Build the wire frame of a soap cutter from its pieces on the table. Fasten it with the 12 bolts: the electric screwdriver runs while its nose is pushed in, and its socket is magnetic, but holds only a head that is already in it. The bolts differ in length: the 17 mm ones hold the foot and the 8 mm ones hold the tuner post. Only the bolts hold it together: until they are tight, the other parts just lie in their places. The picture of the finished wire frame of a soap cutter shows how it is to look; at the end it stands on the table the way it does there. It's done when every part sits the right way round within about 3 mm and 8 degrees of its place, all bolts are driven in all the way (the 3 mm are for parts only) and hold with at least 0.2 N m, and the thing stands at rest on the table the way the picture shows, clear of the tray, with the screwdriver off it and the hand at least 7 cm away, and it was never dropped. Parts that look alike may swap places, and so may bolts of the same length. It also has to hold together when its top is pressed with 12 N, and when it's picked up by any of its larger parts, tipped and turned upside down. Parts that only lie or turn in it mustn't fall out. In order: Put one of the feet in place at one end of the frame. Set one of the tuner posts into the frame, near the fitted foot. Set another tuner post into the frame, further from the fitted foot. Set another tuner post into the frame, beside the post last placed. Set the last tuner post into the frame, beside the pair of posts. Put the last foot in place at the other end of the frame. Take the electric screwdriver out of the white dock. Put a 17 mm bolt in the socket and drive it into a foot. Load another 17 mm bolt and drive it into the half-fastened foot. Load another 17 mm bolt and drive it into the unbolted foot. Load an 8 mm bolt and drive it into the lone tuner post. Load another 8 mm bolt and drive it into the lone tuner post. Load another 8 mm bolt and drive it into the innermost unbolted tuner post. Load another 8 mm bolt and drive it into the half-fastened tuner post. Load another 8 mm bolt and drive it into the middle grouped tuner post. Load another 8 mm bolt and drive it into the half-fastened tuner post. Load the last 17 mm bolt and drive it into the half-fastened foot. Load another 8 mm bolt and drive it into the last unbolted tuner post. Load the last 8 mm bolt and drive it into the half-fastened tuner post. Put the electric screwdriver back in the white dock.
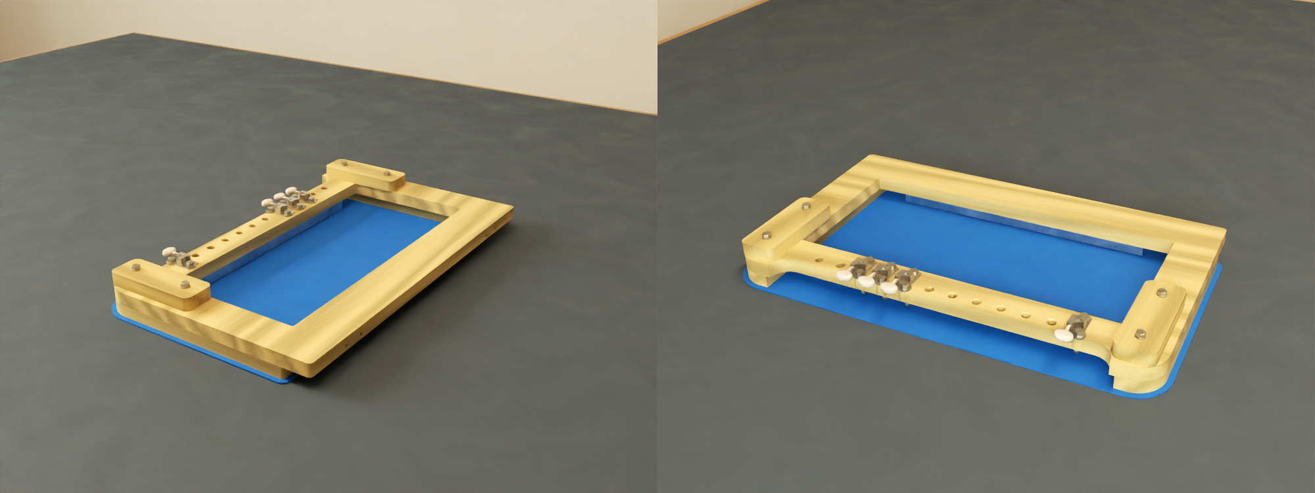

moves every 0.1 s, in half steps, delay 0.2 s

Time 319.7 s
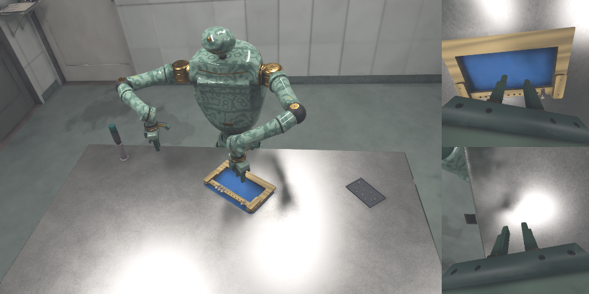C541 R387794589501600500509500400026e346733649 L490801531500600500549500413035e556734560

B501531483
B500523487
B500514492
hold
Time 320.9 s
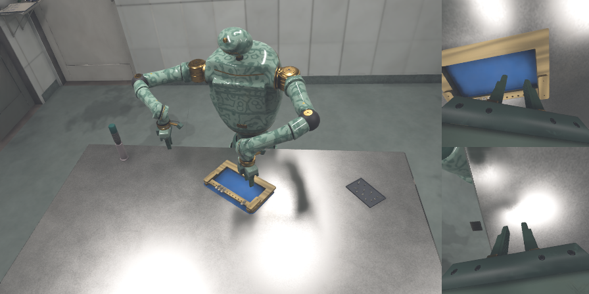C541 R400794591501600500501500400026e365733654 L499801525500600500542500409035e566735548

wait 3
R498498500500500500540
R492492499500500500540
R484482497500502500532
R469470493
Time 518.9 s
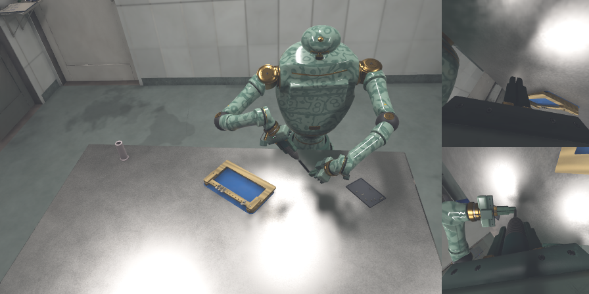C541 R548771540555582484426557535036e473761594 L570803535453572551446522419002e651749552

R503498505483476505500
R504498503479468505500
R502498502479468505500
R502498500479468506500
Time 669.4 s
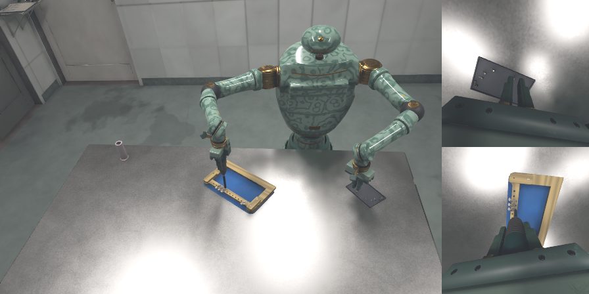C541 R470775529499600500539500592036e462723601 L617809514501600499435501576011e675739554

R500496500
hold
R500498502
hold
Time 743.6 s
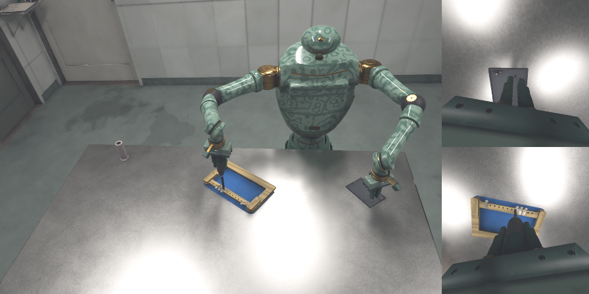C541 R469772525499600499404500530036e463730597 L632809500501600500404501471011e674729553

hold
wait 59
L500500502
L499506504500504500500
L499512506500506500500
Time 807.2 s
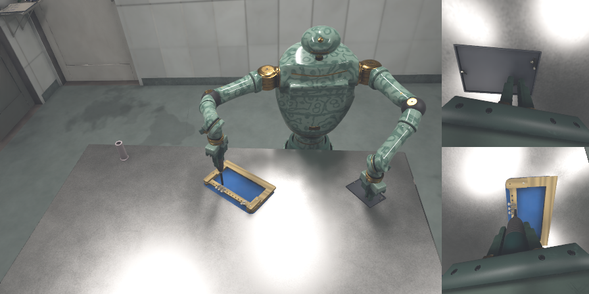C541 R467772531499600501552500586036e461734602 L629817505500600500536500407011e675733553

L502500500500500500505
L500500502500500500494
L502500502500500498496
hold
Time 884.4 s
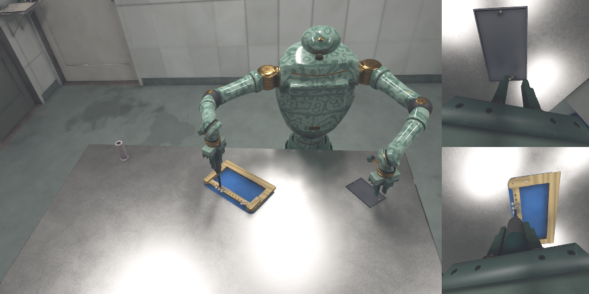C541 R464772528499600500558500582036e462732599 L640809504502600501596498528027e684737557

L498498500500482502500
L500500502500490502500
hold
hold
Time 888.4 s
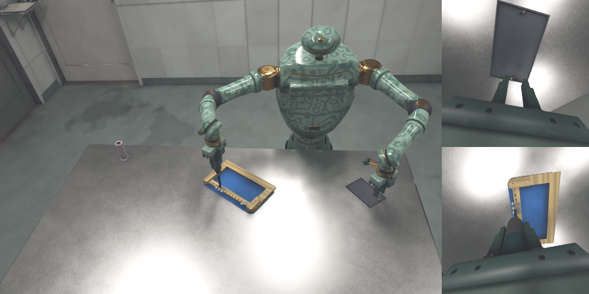C541 R464772528499600500558500582036e462732599 L638809504500600500587500549027e685739557

L500520500
L502522500
L502524500
L502522498
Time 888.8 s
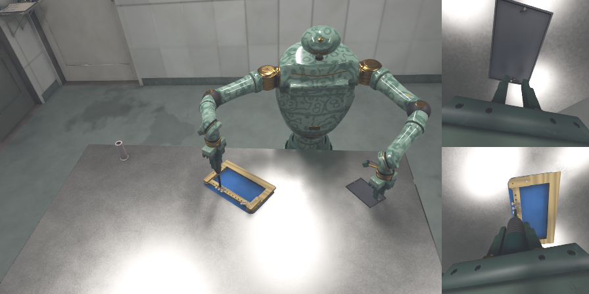C541 R464772528499600500558500582036e462732599 L638813504500600500587500549027e684741557

L502516498
L502510500
L500504502
L500502502
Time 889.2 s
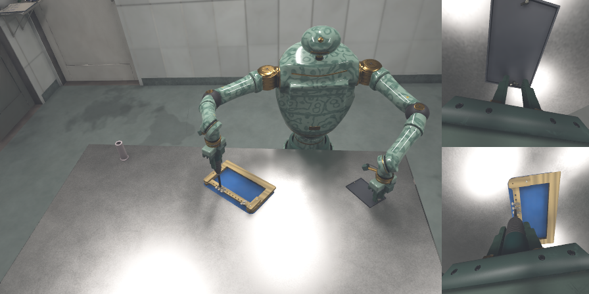C541 R464772528499600500558500582036e462732599 L639817503500600500587500549027e683744557

hold
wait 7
L500502502500500498497
hold
L502502502500500500497
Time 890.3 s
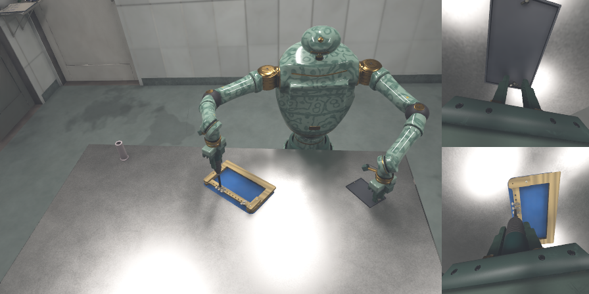C541 R464772528499600500558500582036e462732599 L639817503500600500587500549027e683744557

hold
L502502502500500500497
hold
hold
hold
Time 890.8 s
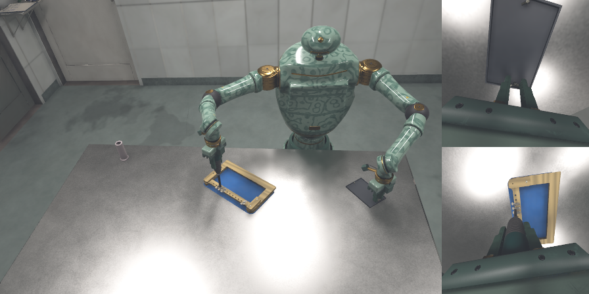C541 R464772528499600500558500582036e462732599 L638817503500600499587500549020e683744557

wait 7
L504500503
L504498501
L502496500
L500492502
L499488506
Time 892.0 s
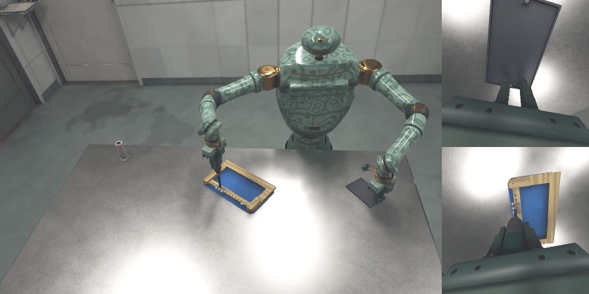C541 R464772528499600500558500582036e462732599 L639817503501600500587500549020e683744557

L498486510
L493490517
L488494522
L485498526
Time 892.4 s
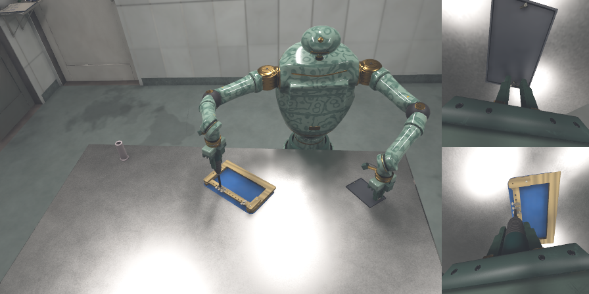C541 R464772528499600500558500582036e462732599 L638815504501600499587500549020e684743558

L487500526
L490504521
L494508513
L497508508
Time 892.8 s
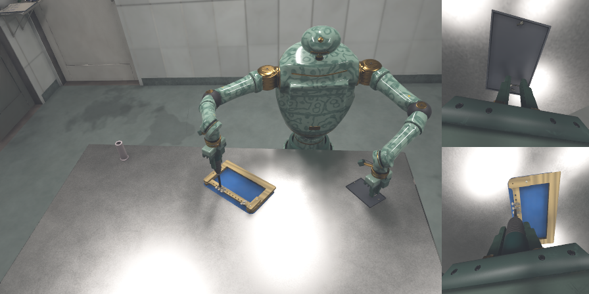C541 R464772528499600500558500582036e462732599 L636815509501600499587500549020e686743558

L499506504
L500504502
hold
hold
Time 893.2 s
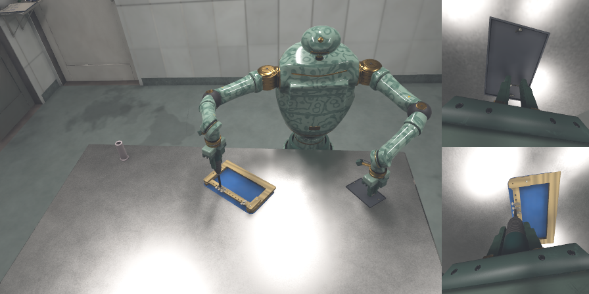C541 R464772528499600500558500582036e462732599 L635817511501600499587500549020e686744558

L502498500500500500507
hold
hold
hold
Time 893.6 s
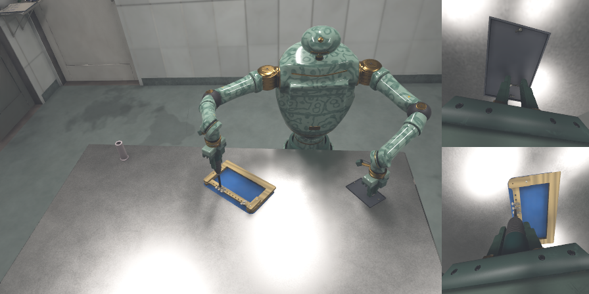C541 R464772528499600500558500582036e462732599 L635817511501600500587500549027e685744558

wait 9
L500496500
L500490500500502500500
L500486500500504500497
L502486502500512500500
L502486502500522500500
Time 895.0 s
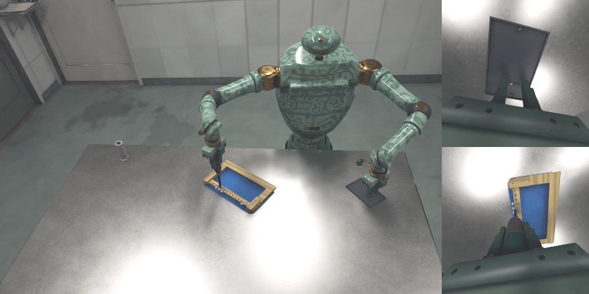C541 R464772528499600500558500582036e462732599 L635816510501600500588499548027e685743558

L504486503500532500500
L504488501500540500500
L504492501500546500497
L506494501500550500500
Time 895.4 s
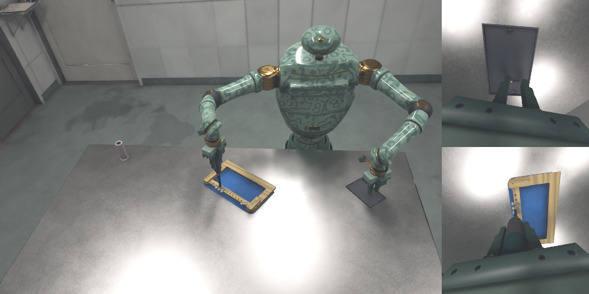C541 R464772528499600500558500582036e462732599 L635813510501600500595499531024e686741558

L506494501500552500497
L504494503500552500500
L504494503500552500497
L506492501500554500500
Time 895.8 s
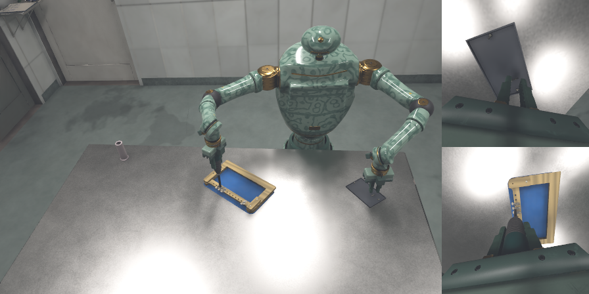C541 R464772528499600500558500582036e462732599 L636812510501600500600499493018e687739558

L506492501500554500497
L504492503500552500500
L504492503500552500497
L504494503500552500500
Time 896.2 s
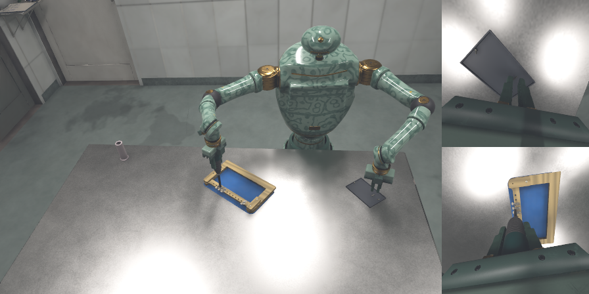C541 R464772528499600500558500582036e462732599 L637811510501600500589499455012e687737558

L504494501500550500500
L504494501500544500500
L504494501500536500500
L504496503500528500500
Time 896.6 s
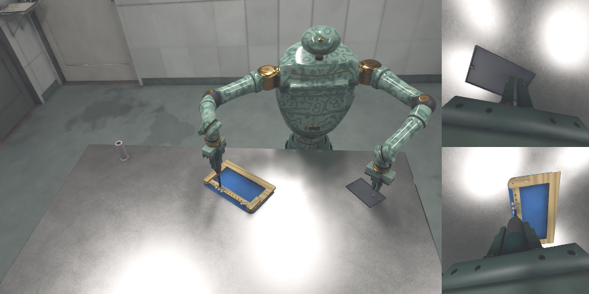C541 R464772528499600500558500582036e462732599 L637810510501600500563499422008e688734559

L504496503500518500500
L502496500500508500500
hold
hold
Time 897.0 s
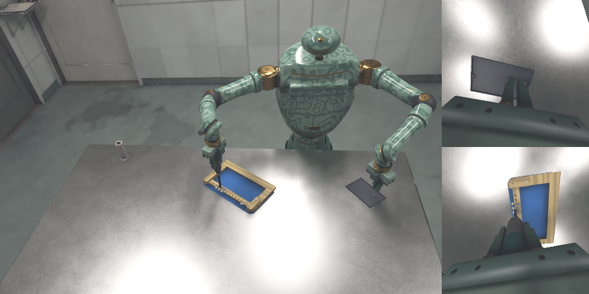C541 R464772528499600500558500582036e462732599 L638809511501600500551499414008e688733559

L500500502500500500500
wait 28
L502500502
L500506500500502502500
L498514498
L496518497500502500500
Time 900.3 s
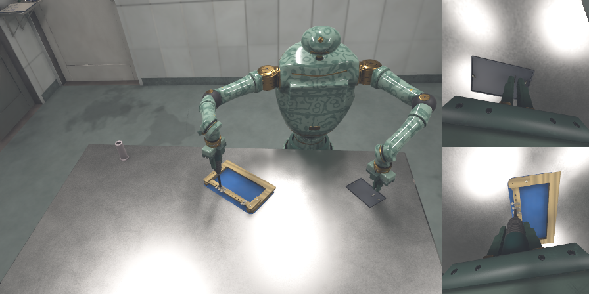C541 R464772528499600500558500582036e462732599 L638809511501600500551500414008e688733559

L496522497
L496524497
L498522500500502500500
L500514500
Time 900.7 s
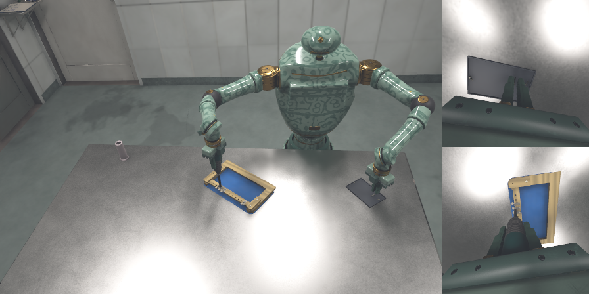C541 R464772528499600500558500582036e462732599 L637813510501600500549500413008e686736558

L502508500
L502504502
L500504502
hold
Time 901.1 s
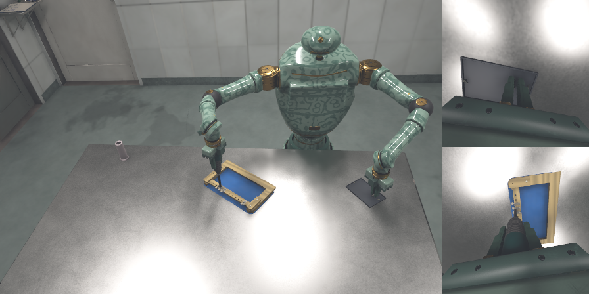C541 R464772528499600500558500582036e462732599 L637817509501600500549500413008e685738558

hold
hold
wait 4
L500500502500500500497
hold
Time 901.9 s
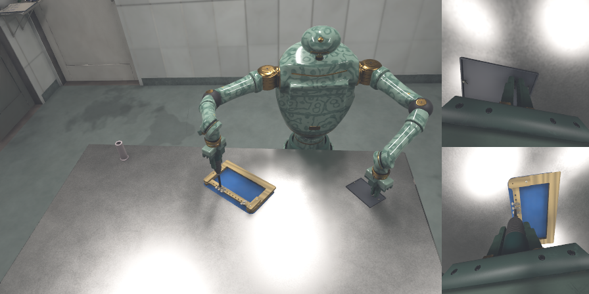C541 R464772528499600500558500582036e462732599 L637817510501600500549500413008e685738558

L500500500500500500497
hold
hold
L500500502500500500504
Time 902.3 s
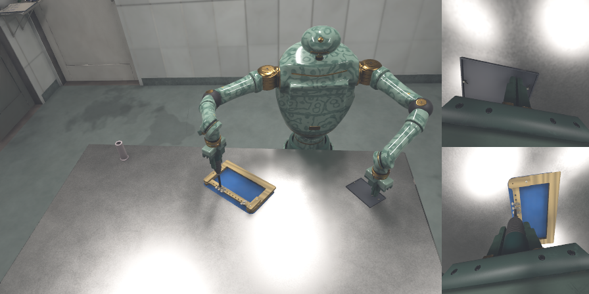C541 R464772528499600500558500582036e462732599 L637817510501600500549500413002e685738558

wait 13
R502494500 L502498500
R502492500 L502496500
R502486500 L500488500
R502480502 L500482502
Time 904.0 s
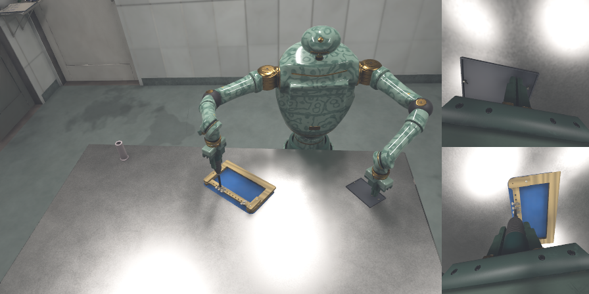C541 R464772528499600500558500582036e462732599 L637817510501600501549500413002e685738558

R504474501 L494476501500502502500
R510472500498500498500 L486470502501504504500
R527472498495498491500 L467468501501510508500
R547474498492498485500 L449470501502516513500
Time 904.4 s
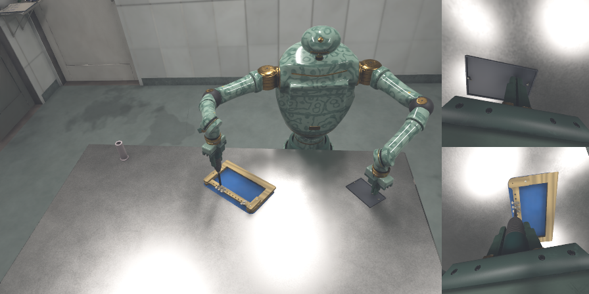C541 R465768528500600500558500582036e462731599 L636813509500600501548501412002e686737558

R568480495490496478500 L429472500503524519500
R585486492486496473500 L413474499502528523500
R597488492485494469500 L402476502502530527500
R605486493483494467500 L400476505499530528500
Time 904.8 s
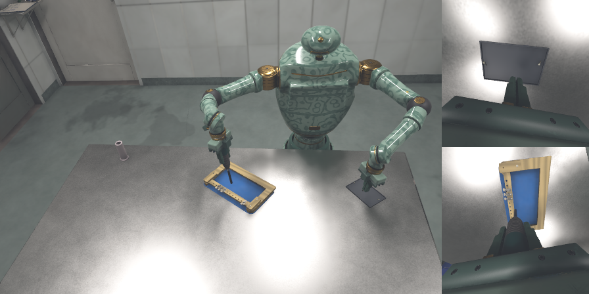C541 R476764527513599494556498583036e462731599 L623807509489599503534507406002e682735556

R607486494482494464500 L400474503497532528500
R607486492482496464500 L398474503497532528500
R607488492482496464500 L396474503495530530500
R607484492479494466500 L398474501493530529500
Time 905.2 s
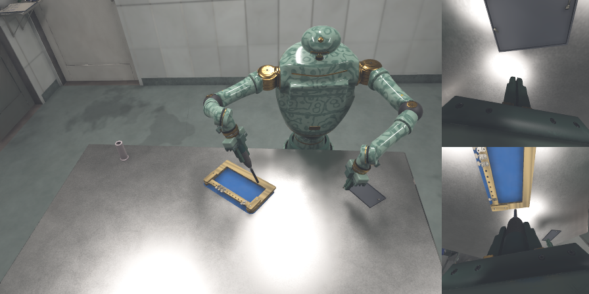C541 R499762525537591483551495586036e462738599 L601802510471595508509511401002e673738553

R599486492481496470500 L400476501493530529500
R587492490486496473500 L399476499491528531500
R568500491489496480500 L403478498489524529500
R550504492492498486500 L413480497489522527500
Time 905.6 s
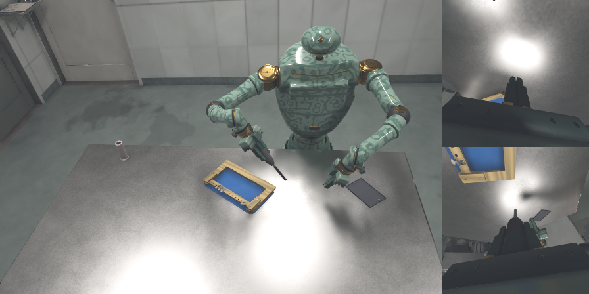C541 R521760523557578473548495588036e464748598 L579797510454588513485506401002e660741551

R533506496495500491500 L429482500490520523500
R517506497 L445484501493514519500
R508504499 L467488501494508511500
R504502501 L486494500497504506500
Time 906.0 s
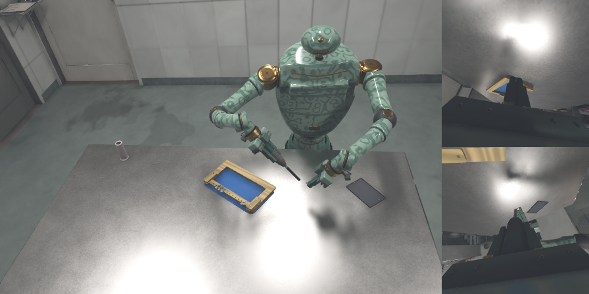C541 R530761521564571471546495588036e468754596 L562793509441579516468496405002e647744551

L496496501
hold
R500498502
hold
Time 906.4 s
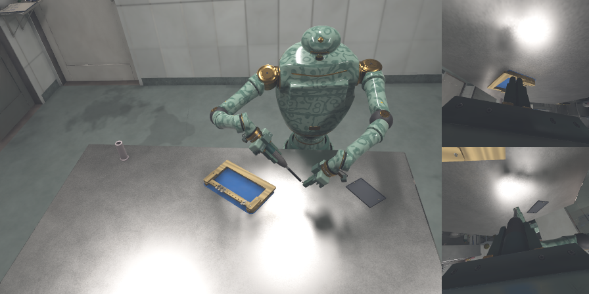C541 R531762521564571471546495588036e468755596 L558792509438577516466493406002e644745551

L500498500
hold
hold
L502498502
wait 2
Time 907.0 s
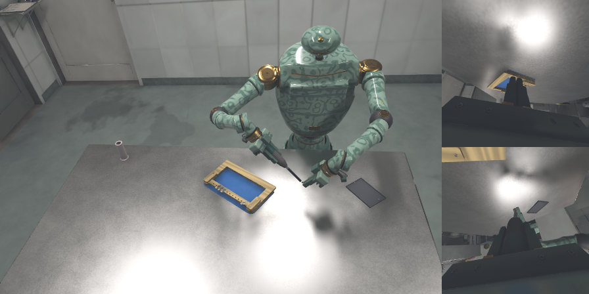C541 R531762521564571471546495588036e468755596 L558792509438577516466493406002e644745551

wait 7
R502500502
R504504501
R504504499
R504502499
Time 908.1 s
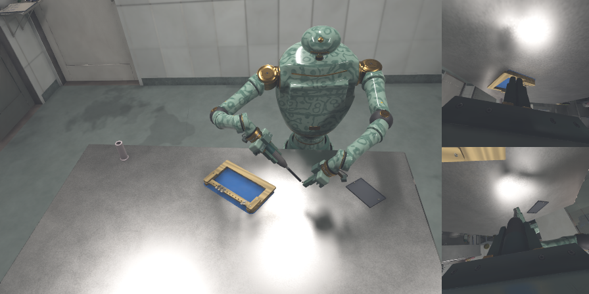C541 R531763521564571471546495588036e468755596 L558792509438577516466493406002e644745551

R504502501
hold
R502498502
R502498500
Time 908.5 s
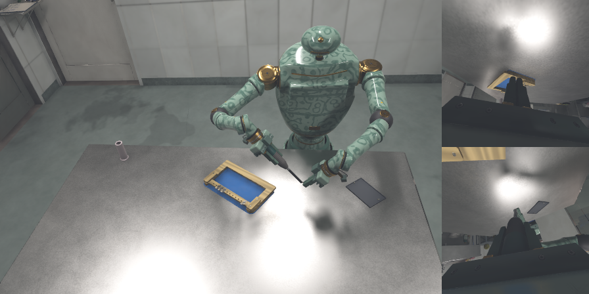C541 R532764520564571471546495588036e469756596 L558792509438577516466493406002e644745551

hold
hold
R502498502
hold
hold
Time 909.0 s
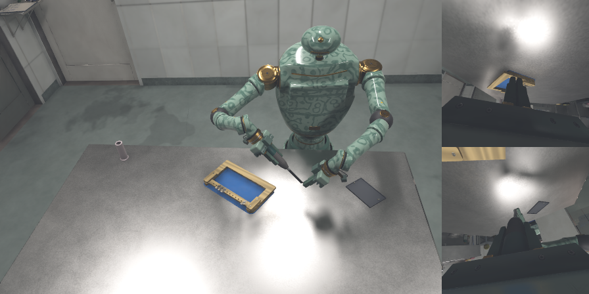C541 R532764520564571471546495588036e469756596 L558792509439577516466493406002e644745551

hold
R502500500
hold
R502498502
L498496502500500502500
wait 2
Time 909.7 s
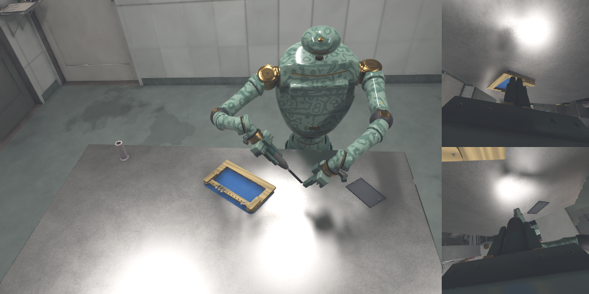C541 R532764520564571471546495588036e469756596 L558792509439577516466493406002e644745551

hold
hold
Re498494502
hold
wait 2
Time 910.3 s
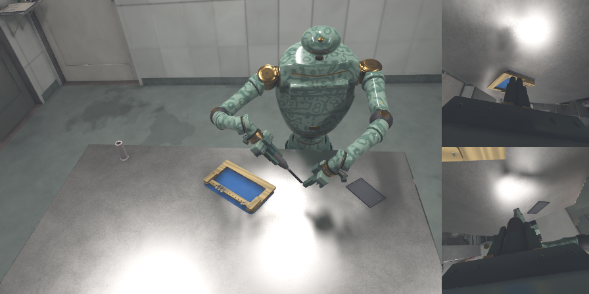C541 R532764520564571470546495588036e468756596 L558792509438577516466492406002e644745551

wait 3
R504498501498496500500
R504496503489486504500
R506496503478478508500
R504498503474474510500
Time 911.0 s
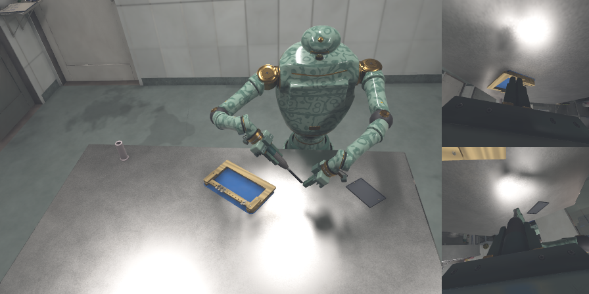C541 R532764520564571471544497590036e468755596 L558792509438577516466492406002e644745551

R502498502474472512500
R502498500476472512500
R502498498476472512500
R502498500474472510500
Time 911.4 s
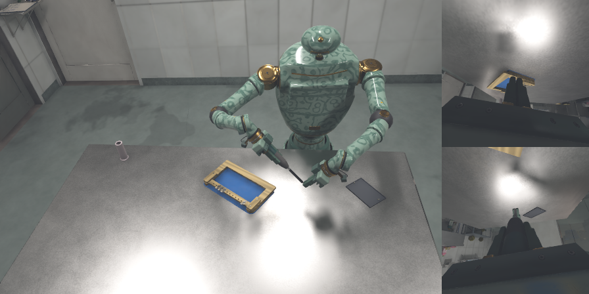C541 R532764520564571470525517595036e468754596 L558792509438577516466492406002e644745551

R502498500474474510500
R504498503474474512500
R504498503474472512500
R502498502474472510500
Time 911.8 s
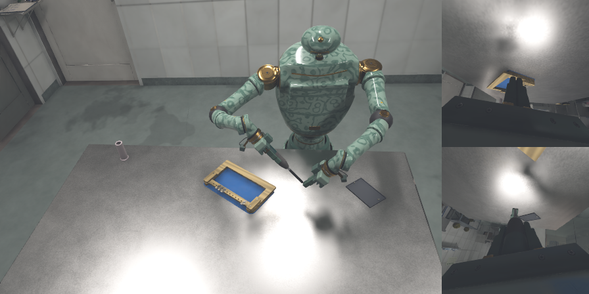C541 R533764520564571471504535593036e467754596 L558792509438577516466492406002e644745551

R500500502476472510500 L499498504
R500500500476474510500
R500498498476474510500
R502496498474474512500
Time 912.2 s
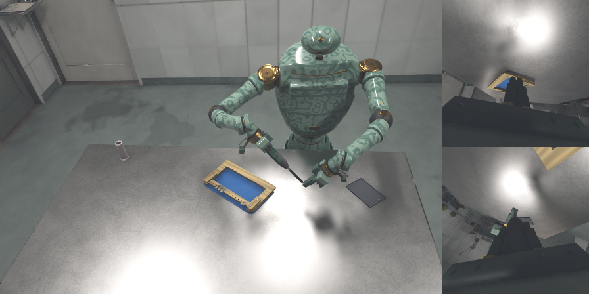C541 R533764520564571471481552584036e467753597 L558792509438577516466492406002e644745551

R502496498474474512500
R502496500474474510500
R502496500474474510500
R502496502474474510500
